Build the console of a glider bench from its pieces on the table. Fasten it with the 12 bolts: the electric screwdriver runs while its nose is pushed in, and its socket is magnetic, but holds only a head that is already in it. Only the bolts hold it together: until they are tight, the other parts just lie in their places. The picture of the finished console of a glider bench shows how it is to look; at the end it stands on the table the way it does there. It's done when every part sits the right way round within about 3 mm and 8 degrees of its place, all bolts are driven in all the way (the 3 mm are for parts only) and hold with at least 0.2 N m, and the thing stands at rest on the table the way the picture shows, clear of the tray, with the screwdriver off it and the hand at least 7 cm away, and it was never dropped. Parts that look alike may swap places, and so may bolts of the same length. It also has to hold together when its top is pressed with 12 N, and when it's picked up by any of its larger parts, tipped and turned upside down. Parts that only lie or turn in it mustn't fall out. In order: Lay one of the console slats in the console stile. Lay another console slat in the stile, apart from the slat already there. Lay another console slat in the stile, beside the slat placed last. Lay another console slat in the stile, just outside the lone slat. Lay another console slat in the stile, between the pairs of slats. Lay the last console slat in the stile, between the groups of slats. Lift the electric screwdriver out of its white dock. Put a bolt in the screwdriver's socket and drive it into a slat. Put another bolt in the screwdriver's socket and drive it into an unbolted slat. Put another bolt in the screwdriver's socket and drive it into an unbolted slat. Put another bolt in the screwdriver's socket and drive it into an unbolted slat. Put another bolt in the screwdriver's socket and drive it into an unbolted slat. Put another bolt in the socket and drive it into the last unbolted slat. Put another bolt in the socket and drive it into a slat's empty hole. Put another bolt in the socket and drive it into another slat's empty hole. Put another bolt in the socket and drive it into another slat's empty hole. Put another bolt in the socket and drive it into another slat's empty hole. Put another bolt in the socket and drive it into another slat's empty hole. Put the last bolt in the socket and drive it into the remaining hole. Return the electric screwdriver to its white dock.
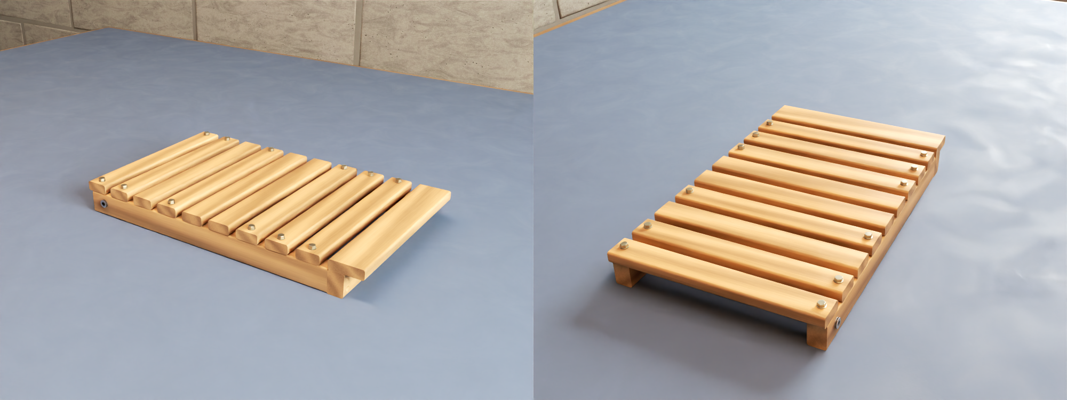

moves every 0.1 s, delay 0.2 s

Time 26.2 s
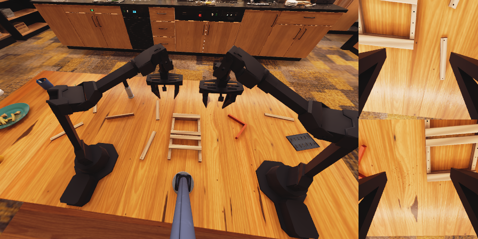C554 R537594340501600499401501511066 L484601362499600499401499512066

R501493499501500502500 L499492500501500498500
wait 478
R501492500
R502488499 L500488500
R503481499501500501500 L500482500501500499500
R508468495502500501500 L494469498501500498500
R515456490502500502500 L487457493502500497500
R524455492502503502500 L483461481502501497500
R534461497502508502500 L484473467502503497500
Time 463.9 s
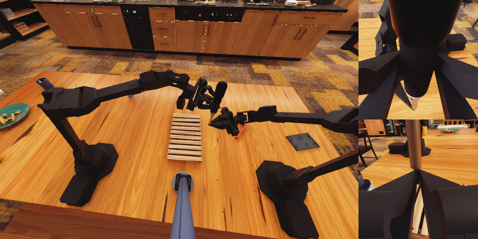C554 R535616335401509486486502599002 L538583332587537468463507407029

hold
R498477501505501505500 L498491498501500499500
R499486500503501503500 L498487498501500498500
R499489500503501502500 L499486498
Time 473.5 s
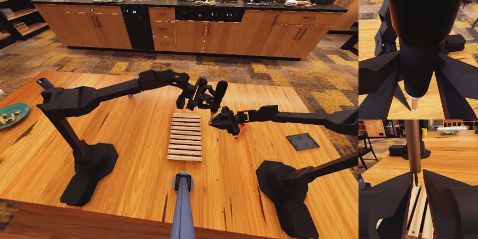C554 R535614334401508486487503599015 L538582331587537468463507408029

hold
R504489501 L499482501
R512491502502500502500 L499471502501499496500
R524493504 L492464497501500495500
R536495506503500501500 L479462488501502494500
R544496510510500499500 L464470479501503494500
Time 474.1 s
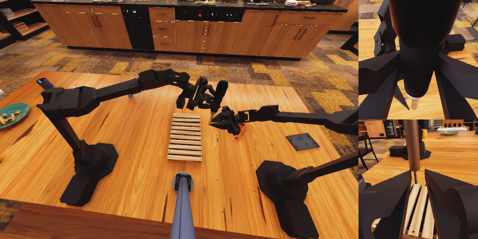C554 R536614335401507486486503599014 L538581331587537468463507407029

R546497518521499495500 L449478470501504494500
R547500524531498491500 L442489467500504494500
R547502528537498487500 L440502467500504495500
R549503530540497485500 L440510468499503496500
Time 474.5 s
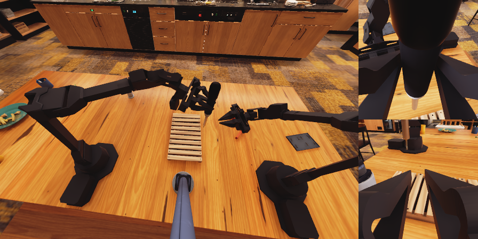C554 R549615339402512487486493599014 L528581326586537465460508409029

R552505530540497483500 L441515470499502496500
R556506530539496481500 L443519473499501496500
R561507529537495480500 L446523475499500496500
R565506527536494478500 L452527481
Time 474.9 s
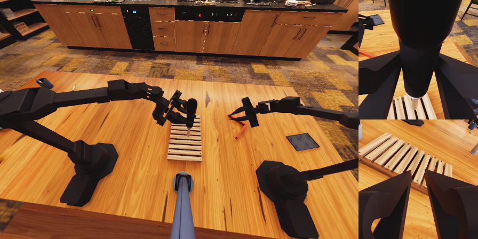C554 R565619348406532493478457588014 L511590317584537461455508411029

R568506524534493476500 L461529488
R570506521532493475500 L472529496498498497500
R572505519530492474500 L481526502498498498500
R573505517527492474500 L488520505497498498500
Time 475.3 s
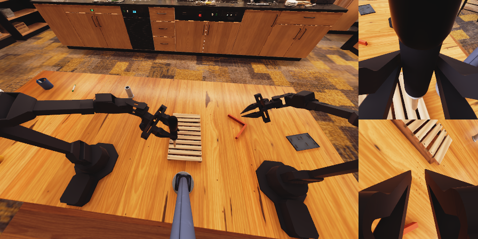C554 R585624355416555502460436565014 L496603311584537460454508412029

R574504515523491474500 L493512504
R575505512519491474500 L496508503
R576507509516490474500 L498504502
R578508506513490475503 L499501502
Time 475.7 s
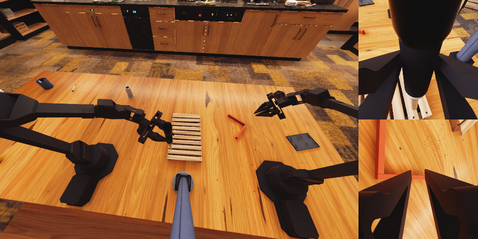C554 R608628359433574511436436543014 L492612312584537461455507411029

R578509504510490475500
R578510501508490476500 L500497501
R577510497506490477500
R576509492504489477500 L501494501500500498500
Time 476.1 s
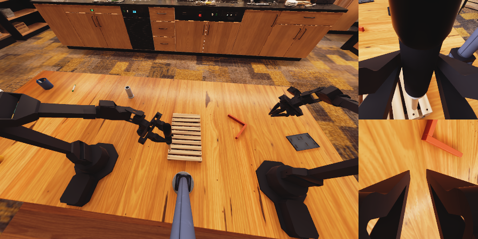C554 R632632360454587515417451526017 L491614312584536461455507411029

R577509487502489478500 L502490501
R577509484500489479500 L503488501501500497500
R576509481498489480500
R574511478496489481500
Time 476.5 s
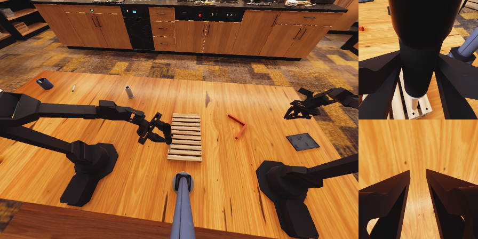C554 R655637356473596513405472513017 L491614312584537461455507411029

R572513476495488482500
R562520475495490485500
R546529475496493489500
R528534479497496493500
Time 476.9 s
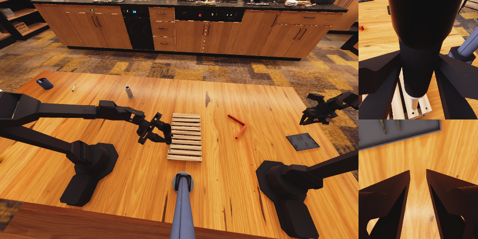C554 R677642348491599505400491501017 L491614312584537461455506411029

R511536484
R503530490
R500522494
R500515496
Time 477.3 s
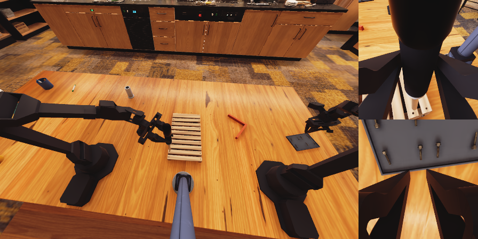C554 R686653342497600501400498496017 L491614312584537461455506411029

R500510497
R500506498
R501504499
R501502500
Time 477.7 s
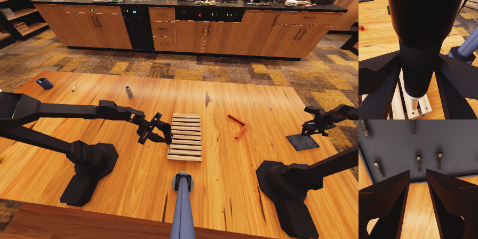C554 R685658340498600501400498496017 L491614312584537461455506411029

hold
R502498501501500499500
R502495502502500498500
R503494502
R503493502
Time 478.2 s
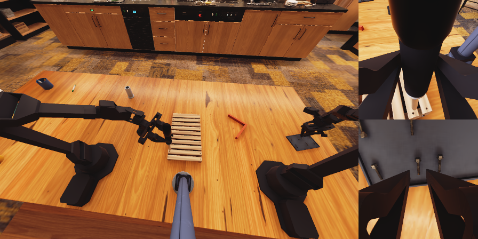C554 R685659340498600501400498496017 L491614312584537461455507411029

hold
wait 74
R502494502502500498492 L502490501
R501499500501500499500 L500495502500500497500
R501504498 L499501502499500498500
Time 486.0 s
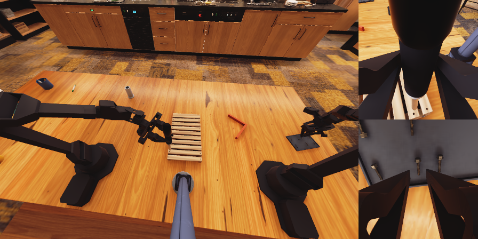C554 R685659340498600501400498496017 L491614312584537461455507411029

R501506497 L497504503
R501507497500501499500 L497505502
R501506498 L498502502498499498500
R501504500 L500499502
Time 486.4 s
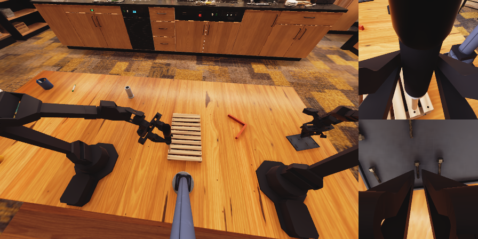C554 R685661339498600501400498496007 L490616313584537460455507411029

L501498501
R502500501501500500492 L502498501
R502497502501500499500 L501498500
R505494503502501498500 L501498500500500498500
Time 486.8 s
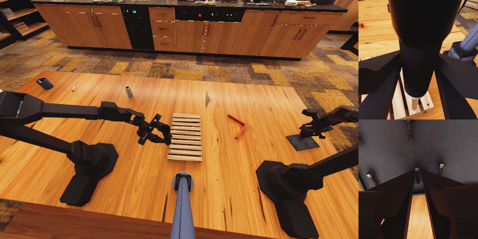C554 R685662339498600501400498497007 L490617313585536461455507411029

R505494504502501498500 L501497500
L502497501
hold
R505492504
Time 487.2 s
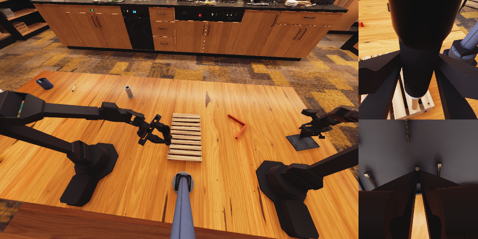C554 R684662339498600501400498496002 L490619313584536461455507411029

R506483505503501497500 L502491501499499497500
R507473505 L502488501500499496500
R506464506
R506460505504500497500 L502488500
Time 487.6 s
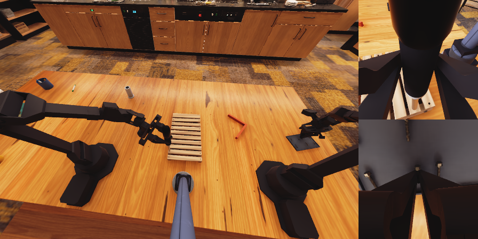C554 R684662339498600501400498497002 L490619313585536461455507411029

R505462504
R504468504 L502489500500500497500
R503478503502500498500
R502487502
